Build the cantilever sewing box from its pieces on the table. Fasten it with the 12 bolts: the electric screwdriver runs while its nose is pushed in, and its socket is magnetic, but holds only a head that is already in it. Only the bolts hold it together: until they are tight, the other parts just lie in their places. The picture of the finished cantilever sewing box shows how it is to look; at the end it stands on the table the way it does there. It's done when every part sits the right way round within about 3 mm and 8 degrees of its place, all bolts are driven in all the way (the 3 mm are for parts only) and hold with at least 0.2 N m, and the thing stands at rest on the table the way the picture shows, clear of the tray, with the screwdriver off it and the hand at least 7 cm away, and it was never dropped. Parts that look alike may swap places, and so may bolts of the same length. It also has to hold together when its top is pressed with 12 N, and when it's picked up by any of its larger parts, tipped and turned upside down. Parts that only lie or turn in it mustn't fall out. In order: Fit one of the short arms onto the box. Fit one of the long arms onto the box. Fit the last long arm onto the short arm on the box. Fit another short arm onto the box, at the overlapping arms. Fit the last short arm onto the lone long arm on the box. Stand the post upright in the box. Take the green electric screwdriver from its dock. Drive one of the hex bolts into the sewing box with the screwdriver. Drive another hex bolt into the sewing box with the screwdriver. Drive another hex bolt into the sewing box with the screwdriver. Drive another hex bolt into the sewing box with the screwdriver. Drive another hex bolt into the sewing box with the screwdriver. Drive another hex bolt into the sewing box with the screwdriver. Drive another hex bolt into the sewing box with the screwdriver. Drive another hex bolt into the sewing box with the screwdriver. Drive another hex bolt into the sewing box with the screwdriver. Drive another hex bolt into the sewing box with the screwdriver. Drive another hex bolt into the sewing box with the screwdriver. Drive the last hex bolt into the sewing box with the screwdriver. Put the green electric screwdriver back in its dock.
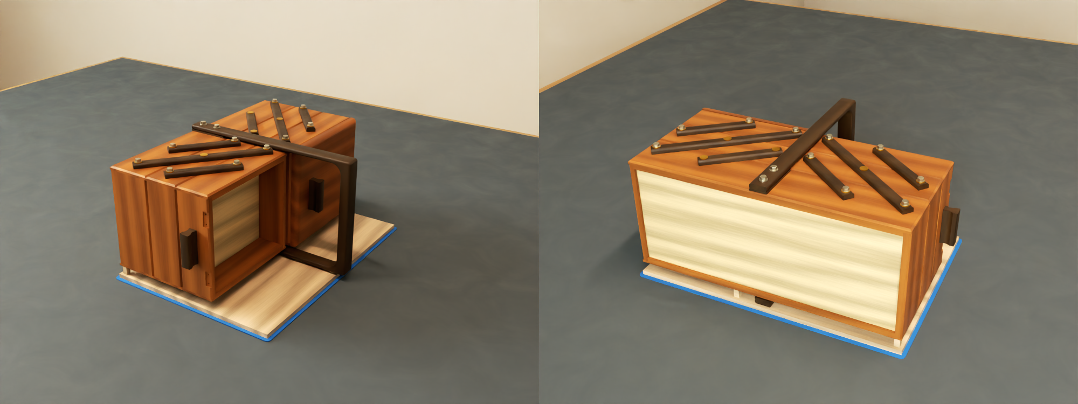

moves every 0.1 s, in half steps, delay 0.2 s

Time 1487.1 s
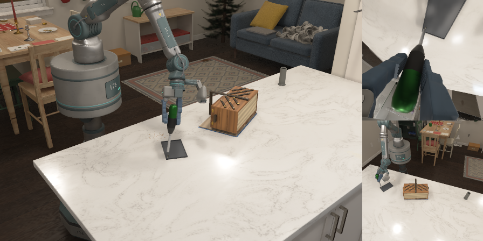C528 R495687595497584446595519524036e451555662

R531502532498448533500
R527506535500450534500
R524510538500450534500
R522512541498450536500
R520514544500450537500
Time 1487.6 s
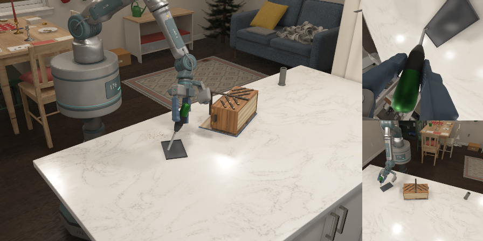C528 R503690603497582443566545561036e456559667

R517518545502452538500
R513520547502452538500
R507522548502452538500
R499524549502452538500
R493528547503452540500
